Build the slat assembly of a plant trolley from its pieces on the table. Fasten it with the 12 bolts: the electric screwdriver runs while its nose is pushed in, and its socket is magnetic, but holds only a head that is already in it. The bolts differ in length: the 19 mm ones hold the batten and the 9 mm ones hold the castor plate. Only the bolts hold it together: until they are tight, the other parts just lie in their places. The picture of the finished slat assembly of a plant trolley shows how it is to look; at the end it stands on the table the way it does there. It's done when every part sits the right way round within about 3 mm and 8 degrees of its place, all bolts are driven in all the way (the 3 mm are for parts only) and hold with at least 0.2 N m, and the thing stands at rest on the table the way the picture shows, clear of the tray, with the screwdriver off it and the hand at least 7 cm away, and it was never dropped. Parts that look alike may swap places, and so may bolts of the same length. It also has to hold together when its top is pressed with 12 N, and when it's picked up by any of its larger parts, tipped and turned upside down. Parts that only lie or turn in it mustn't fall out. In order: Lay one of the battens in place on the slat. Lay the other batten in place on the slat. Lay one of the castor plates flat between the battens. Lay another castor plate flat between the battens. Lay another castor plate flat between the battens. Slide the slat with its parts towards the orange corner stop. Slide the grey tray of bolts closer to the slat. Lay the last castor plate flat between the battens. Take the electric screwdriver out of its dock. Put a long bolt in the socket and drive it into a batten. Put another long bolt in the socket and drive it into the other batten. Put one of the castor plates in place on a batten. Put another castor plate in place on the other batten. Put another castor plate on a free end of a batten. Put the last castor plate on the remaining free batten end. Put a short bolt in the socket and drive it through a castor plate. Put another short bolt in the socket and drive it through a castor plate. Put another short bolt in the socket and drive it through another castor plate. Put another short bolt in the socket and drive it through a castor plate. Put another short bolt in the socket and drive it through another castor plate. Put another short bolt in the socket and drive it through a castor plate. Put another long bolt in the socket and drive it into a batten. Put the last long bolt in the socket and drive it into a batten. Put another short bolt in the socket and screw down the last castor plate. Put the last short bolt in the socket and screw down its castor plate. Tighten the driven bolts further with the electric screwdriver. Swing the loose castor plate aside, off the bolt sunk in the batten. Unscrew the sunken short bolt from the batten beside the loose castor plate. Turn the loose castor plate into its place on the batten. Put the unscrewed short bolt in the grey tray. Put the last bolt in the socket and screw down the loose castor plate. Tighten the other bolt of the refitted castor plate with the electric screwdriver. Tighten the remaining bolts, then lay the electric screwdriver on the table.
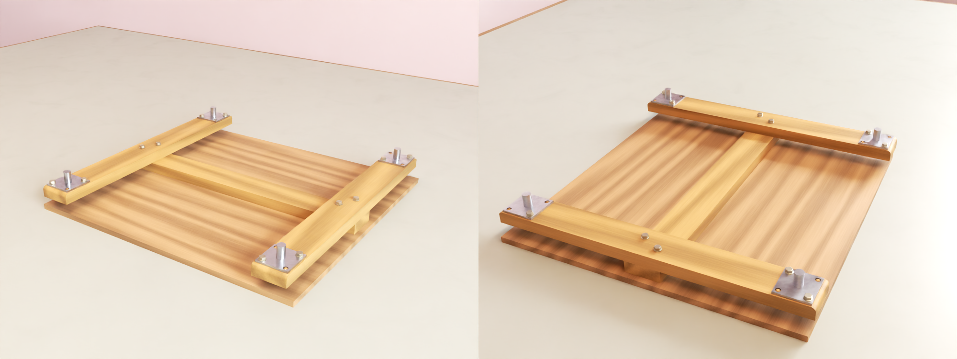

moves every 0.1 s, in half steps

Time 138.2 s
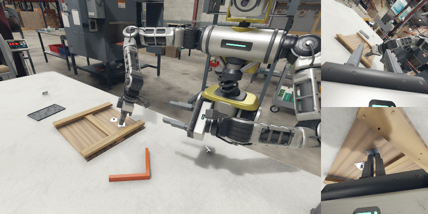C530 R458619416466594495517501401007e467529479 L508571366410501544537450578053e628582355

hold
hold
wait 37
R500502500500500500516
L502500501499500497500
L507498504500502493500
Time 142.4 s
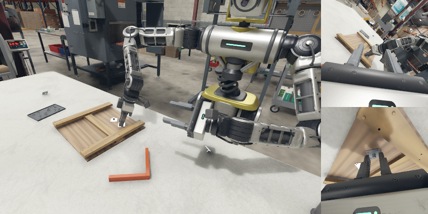C530 R458619416466594495517500401023e467529479 L509571367410502544537449578053e628582354

R500496500 L514494511500504486500
R500490500 L523490519498506477500
R500478500 L532486524495506471500
R502466501 L538484526496508465500
R502462501 L541482528497508463500
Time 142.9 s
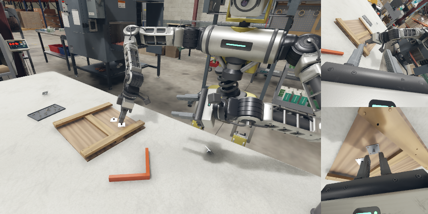C530 R458614416466594495517500401023e468527481 L516568372416525548528443578053e633570343

R502462501 L541482528496508460500
R503468499 L541482528496506460500
R500476500 L543482526495504462500
R499486502 L544482525494504461500
L545482526494506461500
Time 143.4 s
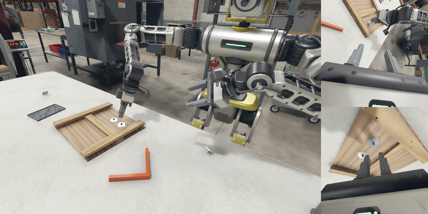C530 R458607416466594495517500401023e468526484 L528563379433555550510441580053e632554335

L544482527494504461500e478442479
L544484527494504461500
L541494521494502461500
L537508513491502461500
L529530502491502461500
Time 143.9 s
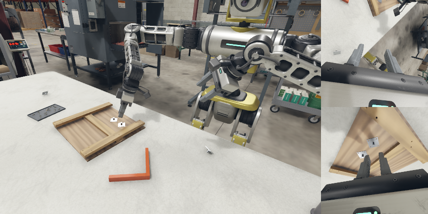C530 R458607417466594495517500401023e468526484 L538561384455576547493445583053e626541331

L524548491491502461500
L522562488488500462500
L520566487487500464500
L518568485487500464500
L518570485487498464500
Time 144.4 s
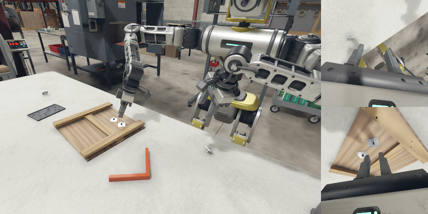C530 R458607416466594495517500401023e468526484 L544579381488592537475461589053e617540332

L520570487485498463500
L521568485485498463500
L519566484484498464500e458500511
Re499494494 L518566483482498465500
L515564483483498466500
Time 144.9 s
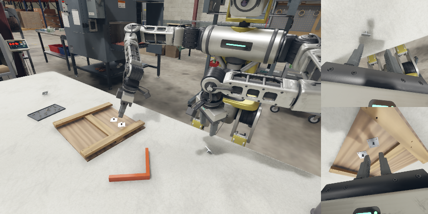C530 R458607416466594495517501401023e468525484 L549597376519596523465485592053e607541335

L517564484484500469500
R500502500 L517562487487500475500
L511554490489500484500
L506542494494500491500
L502528497498500496500
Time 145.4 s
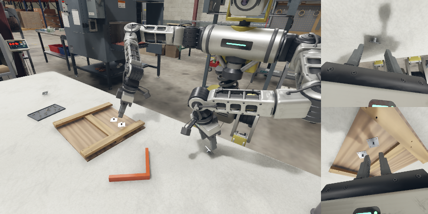C530 R458607416466594495517500401023e468525484 L552611374535593514463500593053e599545340

L501514498
L500506500
hold
L500500500
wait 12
L500502500
